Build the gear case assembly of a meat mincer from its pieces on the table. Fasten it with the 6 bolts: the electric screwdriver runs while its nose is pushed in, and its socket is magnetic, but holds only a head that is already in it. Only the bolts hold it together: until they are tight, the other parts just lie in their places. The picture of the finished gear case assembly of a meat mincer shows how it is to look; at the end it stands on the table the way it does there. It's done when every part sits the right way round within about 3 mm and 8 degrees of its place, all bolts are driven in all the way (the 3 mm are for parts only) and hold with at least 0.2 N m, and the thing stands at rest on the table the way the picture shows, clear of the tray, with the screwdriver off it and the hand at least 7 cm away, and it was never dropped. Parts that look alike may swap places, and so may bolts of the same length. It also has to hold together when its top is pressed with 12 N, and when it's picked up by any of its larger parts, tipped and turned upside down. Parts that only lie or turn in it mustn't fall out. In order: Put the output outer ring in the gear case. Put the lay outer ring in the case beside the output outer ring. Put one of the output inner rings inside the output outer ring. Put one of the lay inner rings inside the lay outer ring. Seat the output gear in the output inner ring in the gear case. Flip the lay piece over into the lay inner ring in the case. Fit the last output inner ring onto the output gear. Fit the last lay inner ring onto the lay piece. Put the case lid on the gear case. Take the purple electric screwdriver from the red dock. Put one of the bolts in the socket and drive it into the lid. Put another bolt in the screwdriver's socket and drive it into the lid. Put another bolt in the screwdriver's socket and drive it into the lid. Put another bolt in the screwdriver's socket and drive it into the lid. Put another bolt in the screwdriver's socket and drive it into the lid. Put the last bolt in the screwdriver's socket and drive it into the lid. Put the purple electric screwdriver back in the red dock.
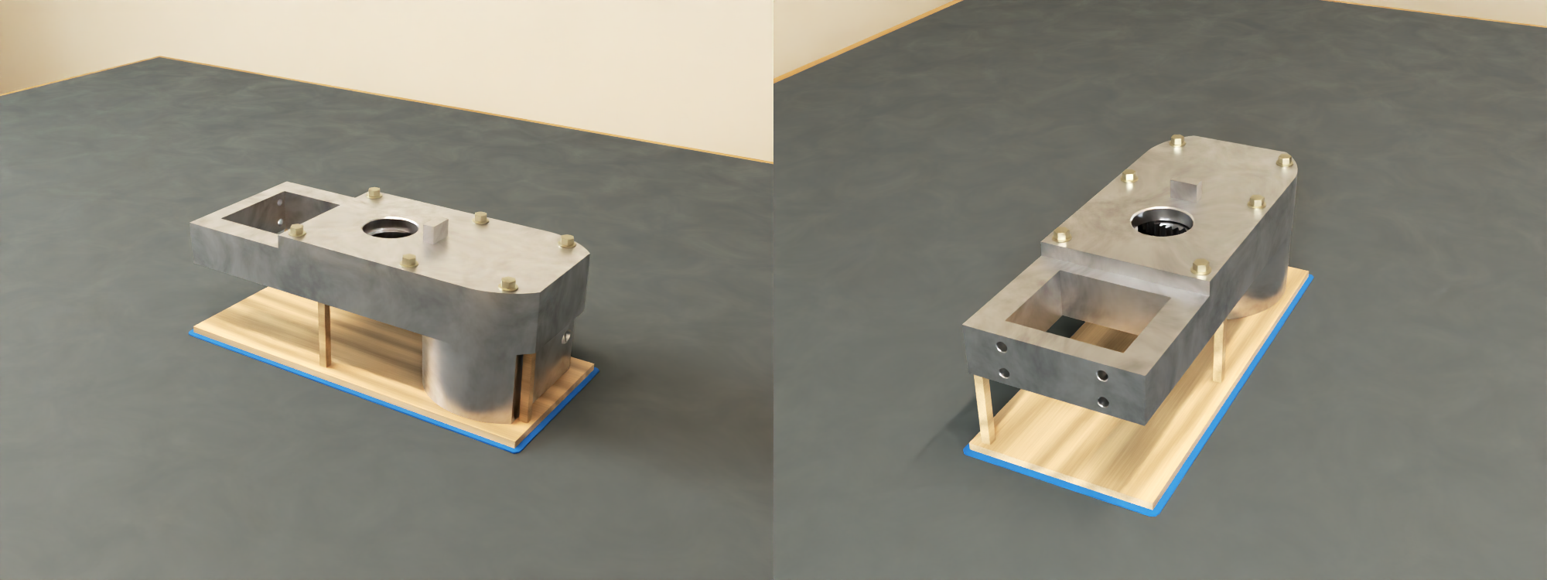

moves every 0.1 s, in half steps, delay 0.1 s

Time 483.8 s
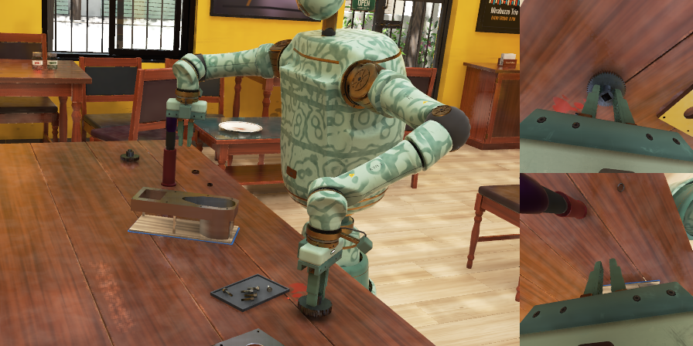C516 R454624724500600500600500498013e454578796 L540656559499600500448500414025e599567582

L478448544500526500500
L468444563500536500500
L458446577500544500500
L453450585502550499500
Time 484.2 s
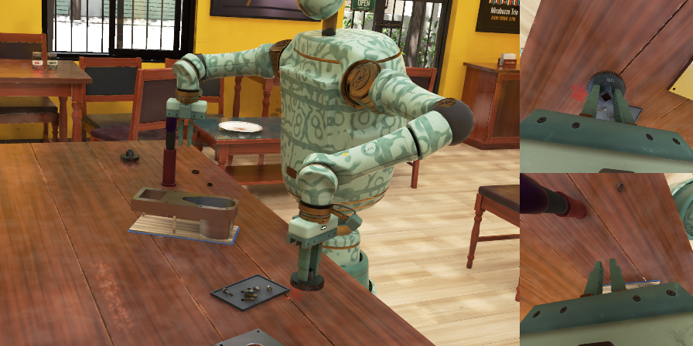C516 R454624724500600500600500498013e454578796 L534646569499600500432499427025e600563583

L448454589502554499500
L449458591500554500500
L450460593500552500500
L449462594501552502500e444548494
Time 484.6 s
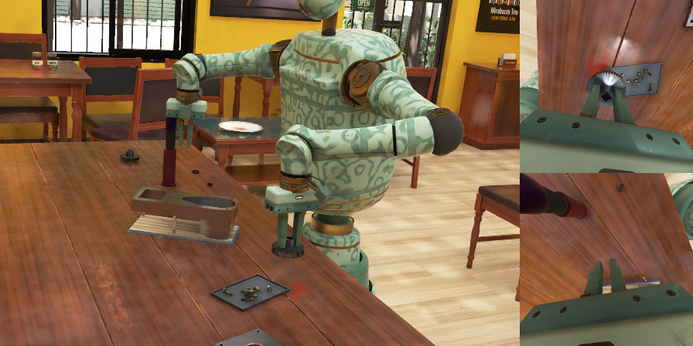C516 R454624724500600500600500498013e454578796 L524637588500600500409500458025e596568582

L446466598503554501500
L446470598502554499500
L448472597502554499500
L449474596500552500500
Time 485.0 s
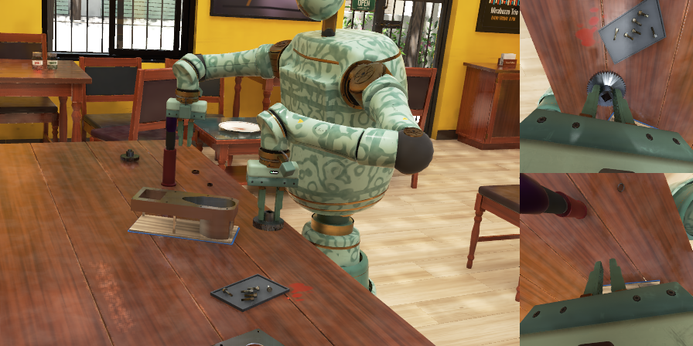C516 R454624724500600500600500498013e454578796 L512631608500600500400500495025e582580581

L449480596501552502500
L449484594503552501500
L449486596502552499500
L448488597500550500500
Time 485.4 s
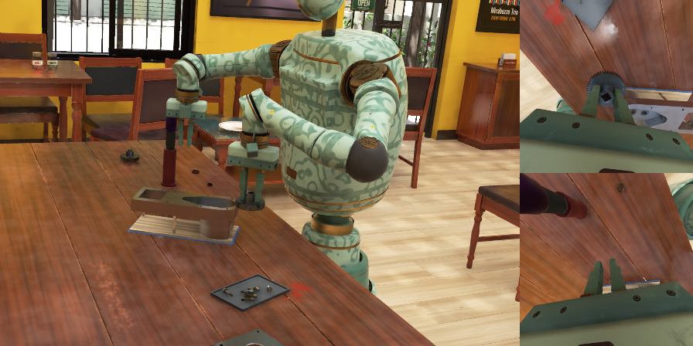C516 R454624724500600500600500498013e454578796 L502627628501600501406500533025e561587584

L447494599501552502500
L449500598503552501500
L455510586503546501500e424532562
L462520573501540502500
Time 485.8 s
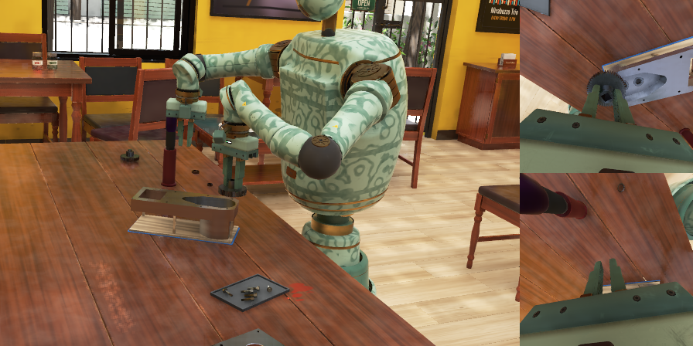C516 R454624724500600500600500498013e454578796 L490627648501600501425501566025e538590593

L476530552501528502500
L485534531501516502500
L493528513503506501500
L499518503
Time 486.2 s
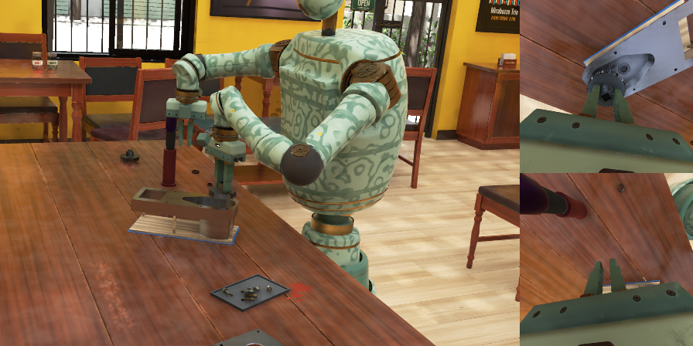C516 R454624724500600500600500498013e454578796 L485634658501600501438500578025e530598604

L502508499500500500500
hold
hold
hold
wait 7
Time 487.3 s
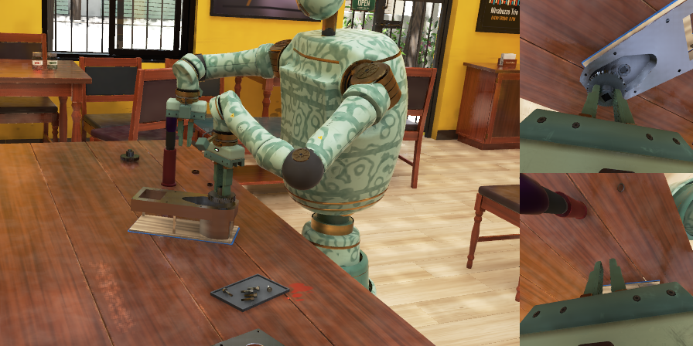C516 R454624724500600500600500498013e454578796 L485636658501600501438500579025e531601605

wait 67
L500502500
L500506500
L500508500
L500508500
L501506502
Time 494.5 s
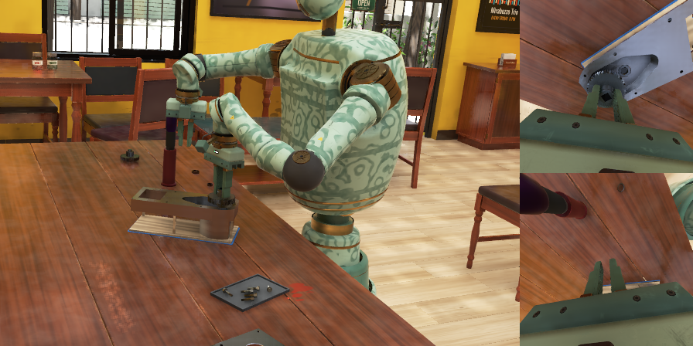C516 R454624724500600500600500498013e454578796 L485637658501600501438500579025e531602605

L503506501
L502508499
L502508499
L501508502
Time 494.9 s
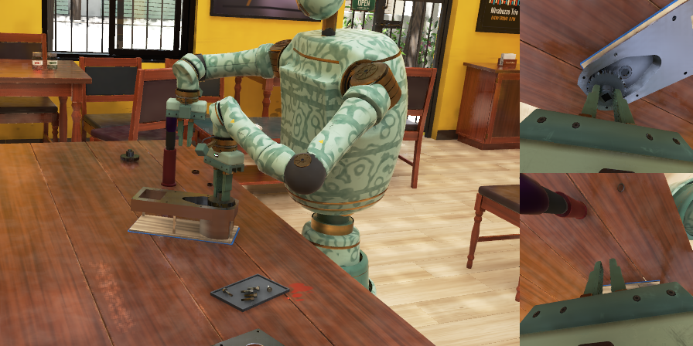C516 R454624724500600500600500498013e454578796 L485639658501600501438500579025e532604606

L501508502
L501508502
L502506499e507514508
L502504499
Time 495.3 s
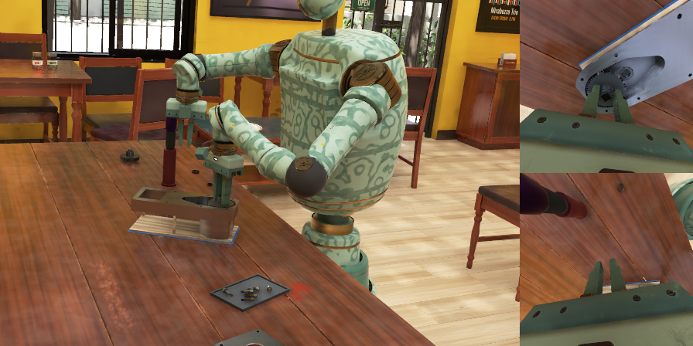C516 R454624724500600500600500498013e454578796 L485642658501600501438500579025e533606607

L502504499
hold
L503500501
hold
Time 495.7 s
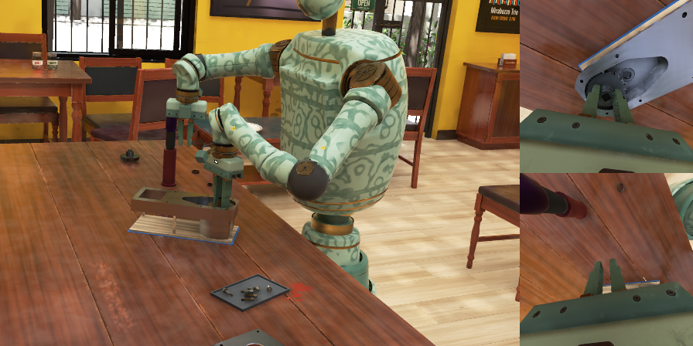C516 R454624724500600500600500498013e454578796 L485643658501600501438500579025e534608608

L501498502
hold
L498498501
L500498500
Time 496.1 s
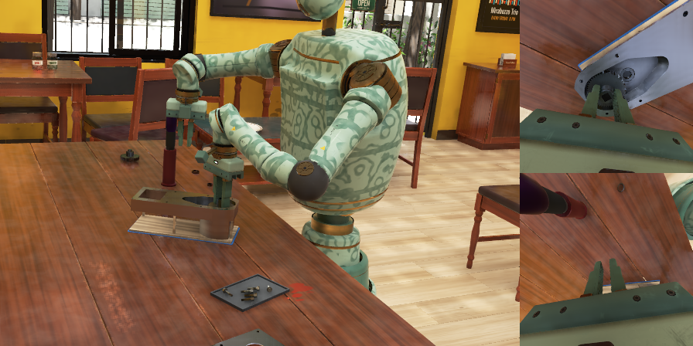C516 R454624724500600500600500498013e454578796 L485644658501600501438500579025e534608608

L502498499
L502500499
hold
L501502502
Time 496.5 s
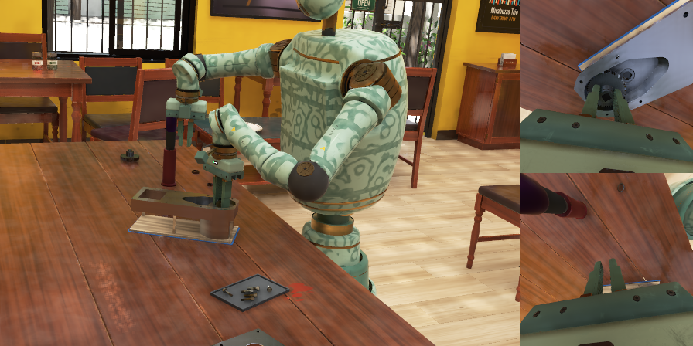C516 R454624724500600500600500498013e454578796 L485644658501600501438500579025e535608608

L501502502
L503502501
hold
hold
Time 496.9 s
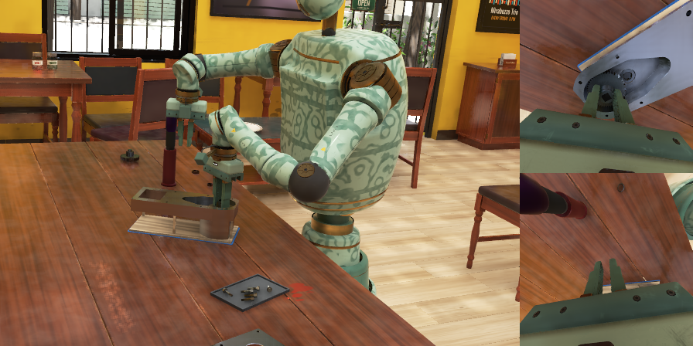C516 R454624724500600500600500498013e454578796 L485645658501600501438500579025e535609608

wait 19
L501498502
L501496502
hold
L500496500
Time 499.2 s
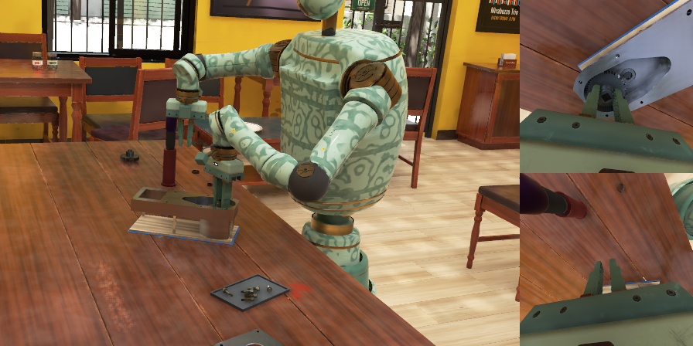C516 R454624724500600500600500498013e454578796 L485645658501600501438500579025e535609608

L500498500500500500515
hold
hold
hold
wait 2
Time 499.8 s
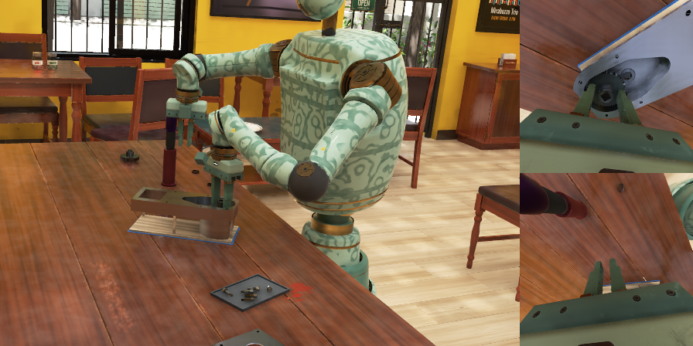C516 R454624724500600500600500498013e454578796 L485645658501600501438500579040e535609608

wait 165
R500498500
R493496499 L502494499
R481494499 L503488501
R459490500503500501500 L500478500
R438486504504500500540 L500470500
